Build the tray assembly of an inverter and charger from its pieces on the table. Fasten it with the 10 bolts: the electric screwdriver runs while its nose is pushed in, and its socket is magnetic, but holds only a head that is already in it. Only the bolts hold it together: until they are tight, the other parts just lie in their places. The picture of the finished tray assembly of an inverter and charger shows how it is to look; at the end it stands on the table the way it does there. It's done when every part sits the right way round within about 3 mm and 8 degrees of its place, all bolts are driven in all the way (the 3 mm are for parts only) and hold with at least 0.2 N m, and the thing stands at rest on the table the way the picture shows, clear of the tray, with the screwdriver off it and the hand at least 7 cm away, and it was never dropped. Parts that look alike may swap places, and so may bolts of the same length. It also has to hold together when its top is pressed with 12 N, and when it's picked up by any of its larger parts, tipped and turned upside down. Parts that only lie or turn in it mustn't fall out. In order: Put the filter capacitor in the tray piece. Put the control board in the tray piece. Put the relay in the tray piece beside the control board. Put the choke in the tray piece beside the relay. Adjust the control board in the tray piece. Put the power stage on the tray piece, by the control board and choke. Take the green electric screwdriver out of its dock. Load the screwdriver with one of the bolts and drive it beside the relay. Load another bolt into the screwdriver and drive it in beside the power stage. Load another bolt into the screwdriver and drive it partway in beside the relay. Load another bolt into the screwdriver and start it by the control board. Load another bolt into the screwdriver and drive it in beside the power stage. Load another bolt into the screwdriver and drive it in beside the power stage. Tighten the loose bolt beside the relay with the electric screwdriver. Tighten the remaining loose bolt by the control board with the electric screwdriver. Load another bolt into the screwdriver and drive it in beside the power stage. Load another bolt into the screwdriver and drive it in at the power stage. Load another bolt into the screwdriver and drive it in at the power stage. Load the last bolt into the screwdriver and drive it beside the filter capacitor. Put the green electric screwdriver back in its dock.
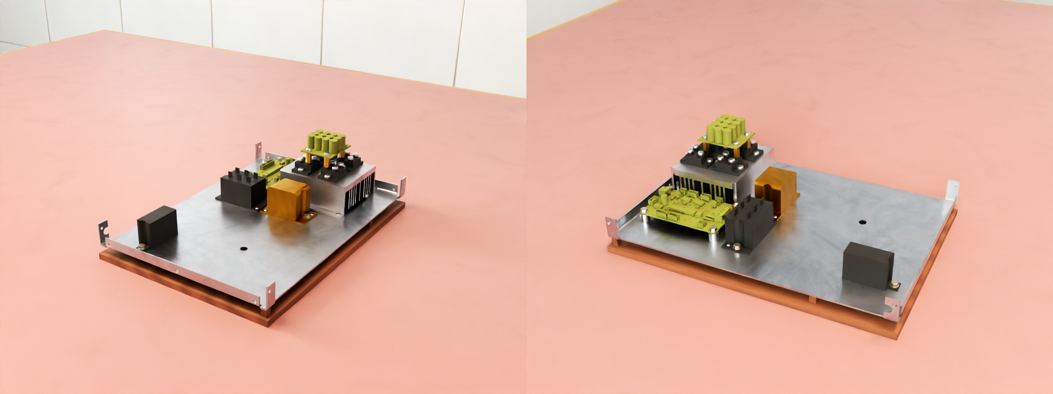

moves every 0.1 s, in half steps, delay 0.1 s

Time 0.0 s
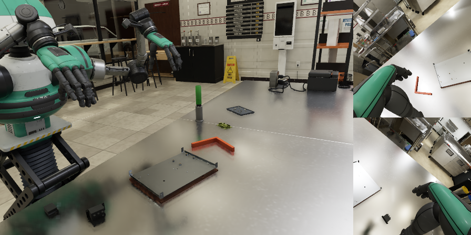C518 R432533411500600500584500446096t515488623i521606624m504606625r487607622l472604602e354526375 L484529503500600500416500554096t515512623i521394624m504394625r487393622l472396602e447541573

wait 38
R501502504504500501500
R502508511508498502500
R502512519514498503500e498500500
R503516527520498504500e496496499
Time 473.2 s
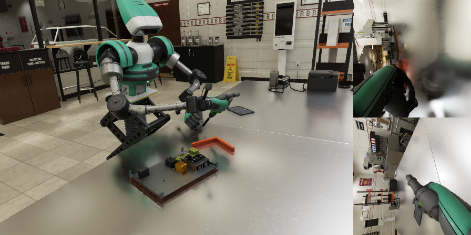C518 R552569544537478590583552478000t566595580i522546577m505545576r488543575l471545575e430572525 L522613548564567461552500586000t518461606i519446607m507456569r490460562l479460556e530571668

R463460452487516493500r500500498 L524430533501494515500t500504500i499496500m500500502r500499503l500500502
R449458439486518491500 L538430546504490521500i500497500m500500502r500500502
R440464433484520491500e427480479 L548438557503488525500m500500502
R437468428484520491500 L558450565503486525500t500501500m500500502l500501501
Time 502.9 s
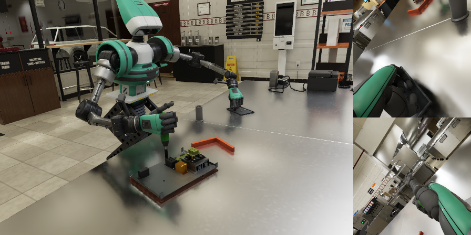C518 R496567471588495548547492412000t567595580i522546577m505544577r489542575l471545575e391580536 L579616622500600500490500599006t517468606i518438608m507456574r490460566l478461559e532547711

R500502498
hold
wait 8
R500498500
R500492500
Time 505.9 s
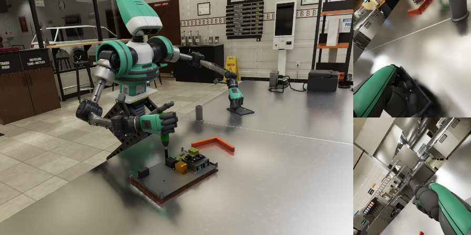C518 R496566471588495548547492412000t567595580i522546577m505544577r489542575l471545575e391580536 L579616622500600500490500599006t517468606i518438608m507456574r490460566l478461559e532547711

hold
R500502500
hold
R498502498
R499502496
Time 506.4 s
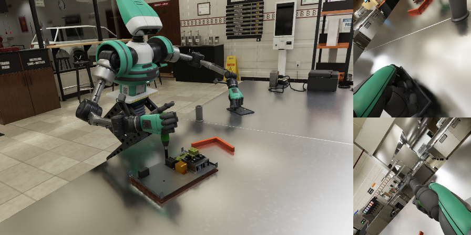C518 R496567471588495548547492412000t567595580i522546577m505544577r489542575l471545575e391580536 L579616622500600500490500599006t517468606i518438608m507456574r490460566l478461559e532547711

hold
hold
R498502502
hold
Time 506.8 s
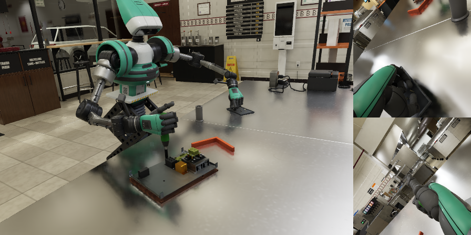C518 R496566471588495548547492412000t567595580i522546577m505544577r489542575l471545575e391580536 L579616622500600500490500599006t517468606i518438608m507456574r490460566l478461559e532547711

R498502502
hold
R500502500
R502502498
hold
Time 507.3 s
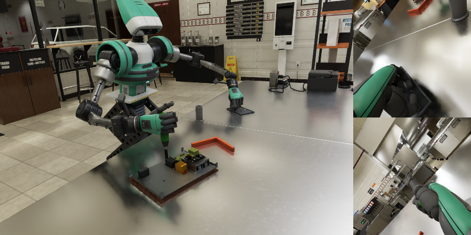C518 R496566471588495548547492412000t567595580i522546577m505544577r489542575l471545575e391580536 L579616622500600500490500599006t517468606i518438608m507456574r490460566l478461559e532547711

hold
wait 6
R500498500
R500492500e495496497
R500488500
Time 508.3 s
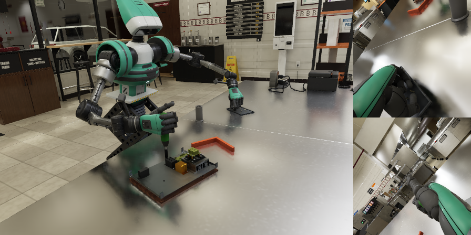C518 R496566471588495548547492412000t566595580i522546577m505544577r489542575l471545575e391579535 L579617622500600500490500599006t517468606i518438608m507456574r490460566l478461559e532547711

R498486500
R498490500
hold
hold
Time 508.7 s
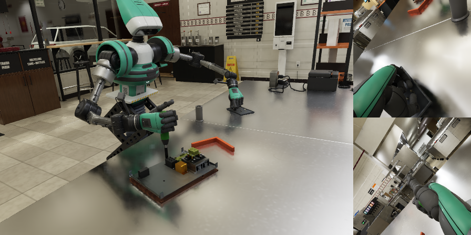C518 R496565471588494548547492412000t566595580i522546577m505544577r489542575l471545575e391579535 L579616622500600500490500599006t517468606i518438608m507456574r490460566l478461559e532547711

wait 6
R500500502
R500504502
R500508502
R500508502
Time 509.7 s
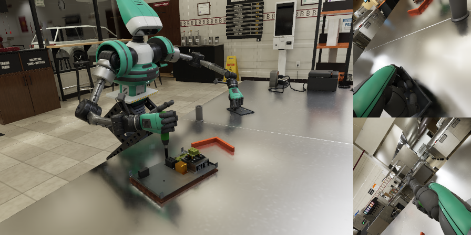C518 R496566471588494548547492412000t566595580i522546577m505544577r489542575l471545575e391579535 L579616622500600500490500599006t517468606i518438608m507456574r490460566l478461559e532547711

R500508502
R500506502
R499504504
hold
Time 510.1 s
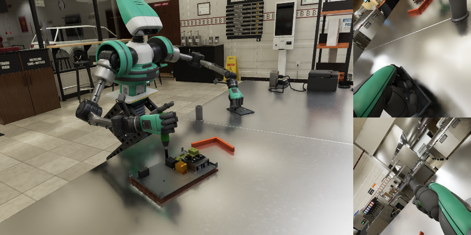C518 R496566471588495548547492412000t567595580i522546577m505544577r489542575l471545575e391580536 L579616622500600500490500599006t517468606i518438608m507456574r490460566l478461559e532547711

R500502500
R500502498
R503502496
R503502496
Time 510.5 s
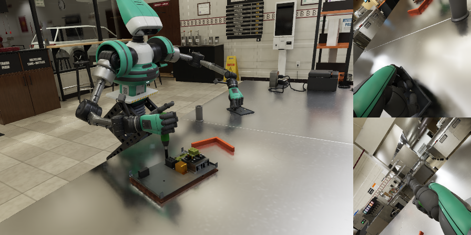C518 R496566471588495548547492412000t567595580i522546577m505544577r489542575l471545575e391580536 L579616622500600500490500599006t517468606i518438608m507456574r490460566l478461559e532547711

hold
hold
R498502500
R496502499
R496502499
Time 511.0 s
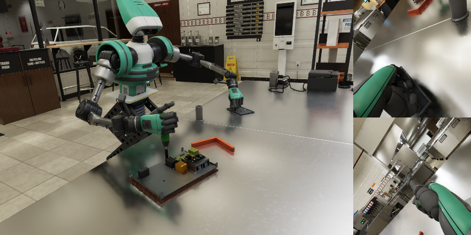C518 R496566471588495548547492412000t567595580i522546577m505544577r489542575l471545575e391579535 L579616622500600500490500599006t517468606i518438608m507456574r490460566l478461559e532547711

hold
hold
R502502502
hold
hold
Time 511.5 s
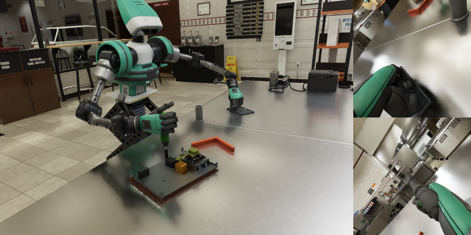C518 R496566471588495548547492412000t567595580i522546577m505544577r489542575l471545575e391580536 L579616622500600500490500599006t517468606i518438608m507456574r490460566l478461559e532547711

hold
hold
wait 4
R500500500
R500496500
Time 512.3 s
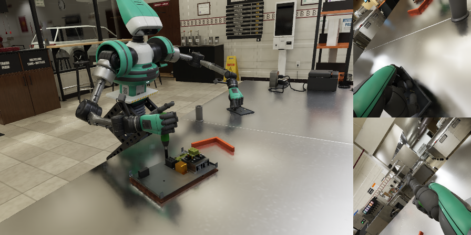C518 R496566471588495548547492412000t566595580i522546577m505544577r489542575l471545575e391580536 L579616622500600500490500599006t517468606i518438608m507456574r490460566l478461559e532547711

R500490500
R498486500
R498486500
hold
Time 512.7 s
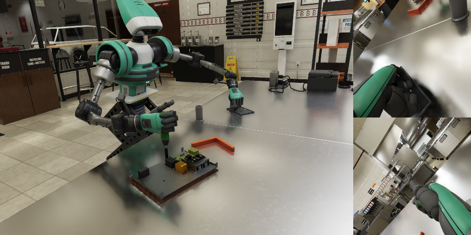C518 R496565471588494548547492412000t566595580i522546577m505544577r489542575l471545575e391579535 L579616622500600500490500599006t517468606i518438608m507456574r490460566l478461559e532547711

hold
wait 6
R500500502
R500504502
R500506500
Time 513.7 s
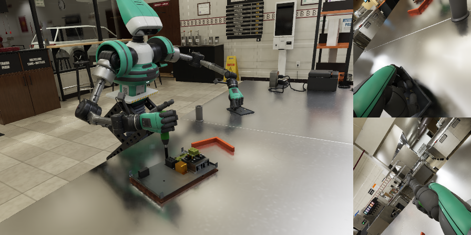C518 R496565471588494548547492412000t566595580i522546577m505544577r489542575l471545575e391579535 L579616622500600500490500599006t517468606i518438608m507456574r490460566l478461559e532547711

R500508500
R500508502
R499506504
hold
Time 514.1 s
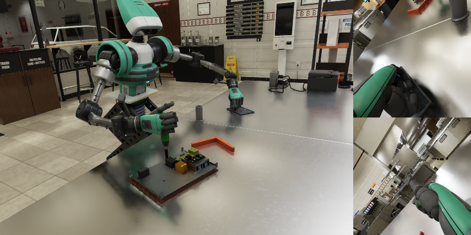C518 R496566471588494548547492412000t567595580i522546577m505544577r489542575l471545575e391580536 L579616622500600500490500599006t517468606i518438608m507456574r490460566l478461559e532547711

R498504502
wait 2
R502502500
R502502498
R502502498
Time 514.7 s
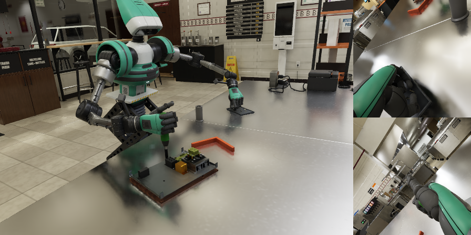C518 R496567471588495548547492412000t567595580i522546577m505544577r489542575l471545575e391580536 L579616622500600500490500599006t517468606i518438608m507456574r490460566l478461559e532547711

hold
hold
R498502498
R497502495
hold
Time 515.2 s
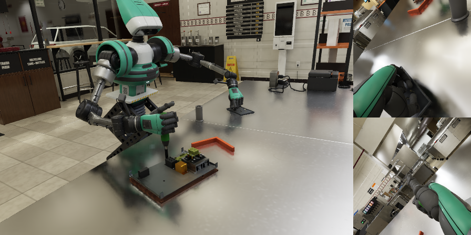C518 R496567471588495548547492412000t567595580i522546577m505544577r489542575l471545575e391580536 L579616622500600500490500599006t517468606i518438608m507456574r490460566l478461559e532547711

hold
R500502500
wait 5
R500502500
hold
hold
hold
L502500500
L502502500500502502500
hold
